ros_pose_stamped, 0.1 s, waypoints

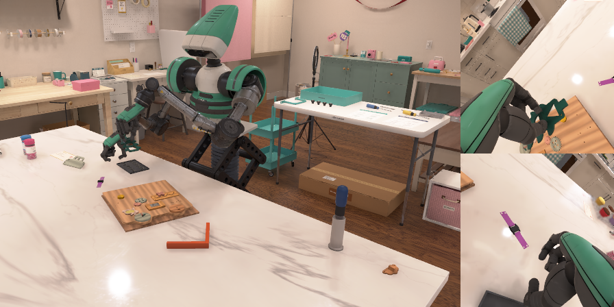R 493 -188 59, -3 0 -100, 97 -25 -3, 20, tips 17 22 107, 17 71 108, 7 44 75, -10 40 66, -21 39 60. L 581 69 242, 0 3 -100, -96 29 1, 3, tips 15 -34 124, 16 -60 125, 7 -45 63, -10 -43 56, -22 -41 51. Base. Camera 1408 1346 713, -70 -63 -34, -68 74 2
right_pose: {position: {x: 0.4925, y: -0.1882, z: 0.0587}, orientation: {x: -0.792, y: -0.611, z: 0.014, w: 0.009}}
right_gripper: {position: 0.0205}
right_thumb: {thumb_x: 0.0169, thumb_y: 0.0220, thumb_z: 0.1066}
right_index: {index_x: 0.0168, index_y: 0.0713, index_z: 0.1078}
right_middle: {middle_x: 0.0066, middle_y: 0.0437, middle_z: 0.0747}
right_ring: {ring_x: -0.0096, ring_y: 0.0401, ring_z: 0.0660}
right_little: {little_x: -0.0213, little_y: 0.0387, little_z: 0.0598}
left_pose: {position: {x: 0.5813, y: 0.0686, z: 0.2422}, orientation: {x: -0.594, y: 0.804, z: 0.011, w: 0.011}}
left_gripper: {position: 0.0035}
left_thumb: {thumb_x: 0.0154, thumb_y: -0.0341, thumb_z: 0.1239}
left_index: {index_x: 0.0155, index_y: -0.0603, index_z: 0.1253}
left_middle: {middle_x: 0.0067, middle_y: -0.0448, middle_z: 0.0625}
left_ring: {ring_x: -0.0101, ring_y: -0.0426, ring_z: 0.0556}
left_little: {little_x: -0.0221, little_y: -0.0414, little_z: 0.0507}
base: {forward: 0.0000, left: 0.0000, turn_left: 0.000}

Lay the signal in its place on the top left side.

right_pose: {position: {x: 0.4928, y: -0.1885, z: 0.0578}, orientation: {x: -0.794, y: -0.608, z: 0.011, w: 0.012}}
right_gripper: {position: 0.0200}
right_thumb: {thumb_x: 0.0161, thumb_y: 0.0221, thumb_z: 0.1067}
right_index: {index_x: 0.0171, index_y: 0.0718, index_z: 0.1078}
right_middle: {middle_x: 0.0066, middle_y: 0.0437, middle_z: 0.0741}
right_ring: {ring_x: -0.0098, ring_y: 0.0401, ring_z: 0.0657}
right_little: {little_x: -0.0212, little_y: 0.0390, little_z: 0.0594}
left_pose: {position: {x: 0.6012, y: 0.0663, z: 0.1796}, orientation: {x: -0.595, y: 0.804, z: 0.001, w: 0.002}}
left_gripper: {position: 0.0000}
left_thumb: {thumb_x: 0.0164, thumb_y: -0.0444, thumb_z: 0.1208}
left_index: {index_x: 0.0176, index_y: -0.0492, index_z: 0.1211}
left_middle: {middle_x: 0.0067, middle_y: -0.0449, middle_z: 0.0625}
left_ring: {ring_x: -0.0106, ring_y: -0.0421, ring_z: 0.0563}
left_little: {little_x: -0.0219, little_y: -0.0414, little_z: 0.0506}
base: {forward: 0.0001, left: 0.0002, turn_left: 0.000}
